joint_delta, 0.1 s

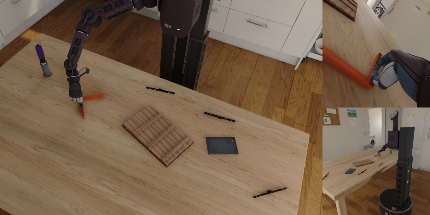R joints 64 53 -105 57 -18 28 90, 550 -318 18, 12 11 -99, 75 64 16, 0, tips 15 33 90, 16 44 91, 5 37 55, -9 35 48, -18 34 44. Torso joints 682. Base. Camera 1260 404 1208, -58 -22 -79, -42 91 6

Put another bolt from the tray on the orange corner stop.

R493494505486503507494500t500503499i501496497m500500500r500500500l500500500 B500500500
